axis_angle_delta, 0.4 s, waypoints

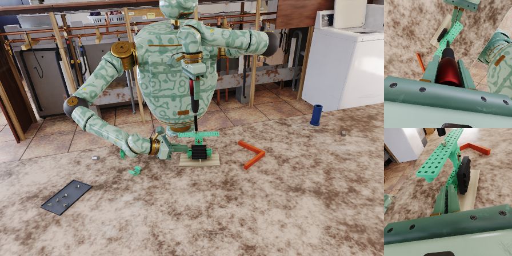R 419 -43 818, -17 93 -34, 98 18 -1, 3. L 421 7 1049, 1 1 -100, -98 -18 -1, 35. Base. Camera 1264 -163 1392, -86 16 -49, 21 98 -5

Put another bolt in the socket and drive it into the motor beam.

right position: 2.2 -15.8 2.3; rotation: -0.99 0.08 -0.15 26.5; gripper: 1.8
left position: -0.1 0.0 0.1; rotation: 0.58 -0.75 0.31 0.1; gripper: 0.1
